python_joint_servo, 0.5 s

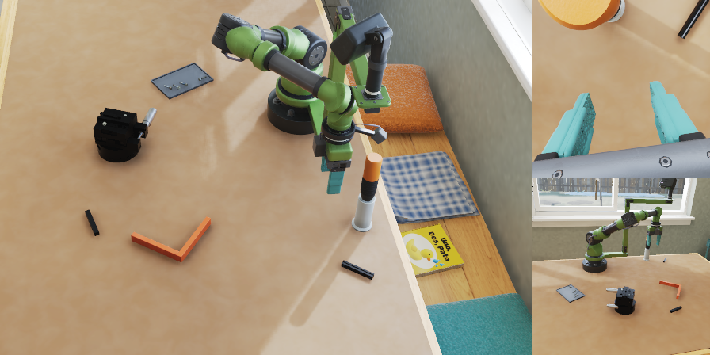R joints -34 58 93 99 -92 106 100, 9 411 166, 1 0 -100, 0 100 0, 60. Camera 364 1585 1354, -13 -70 -70, -99 14 4
arm.servo_j([-0.590, 1.009, 1.622, 1.735, -1.605, 1.855, 1.737])
arm.gripper.move(0.060)

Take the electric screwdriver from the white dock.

arm.servo_j([-0.758, 1.018, 1.612, 1.723, -1.602, 1.844, 1.895])
